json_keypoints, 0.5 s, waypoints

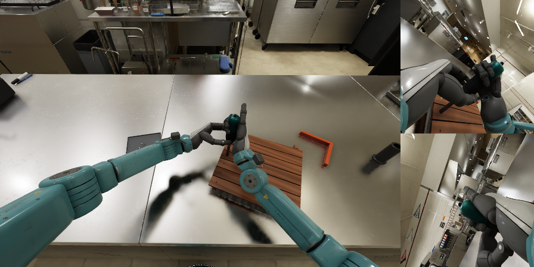R 559 -63 222, 47 79 40, 86 -51 -3, 0, tips 66 96 78, 20 29 81, 5 25 66. L 532 -101 149, -35 -94 7, -94 35 0, 32, tips 14 -24 124, 19 -72 126, 3 -70 125. Base. Head 0 48. Camera 151 0 591, 67 0 -74, 0 -100 0
{"right": {"points": [502.3, -157.2, 174.2, 550.6, -57.9, 222.2, 567.8, -68.0, 221.7], "thumb": [66.4, 96.2, 77.8], "index": [20.0, 29.1, 80.6], "middle": [4.8, 25.3, 65.7]}, "left": {"points": [574.0, 11.0, 141.4, 507.8, -92.1, 149.2, 557.0, -110.4, 149.2], "thumb": [14.1, -23.8, 124.4], "index": [19.4, -72.3, 125.5], "middle": [3.0, -70.2, 125.4]}, "base": [0.0, 0.0, 0.000], "head": [-0.001, 0.839]}

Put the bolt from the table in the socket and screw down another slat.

{"right": {"points": [505.5, -158.8, 176.7, 548.0, -56.7, 224.3, 565.8, -65.8, 223.8], "thumb": [64.6, 96.0, 79.5], "index": [20.9, 29.0, 68.7], "middle": [5.5, 29.1, 60.1]}, "left": {"points": [584.0, 38.7, 141.4, 505.6, -59.9, 149.4, 578.8, -87.2, 149.6], "thumb": [15.0, -10.5, 124.4], "index": [20.9, -83.4, 125.6], "middle": [4.1, -83.2, 125.5]}, "base": [0.0, 0.1, 0.000]}
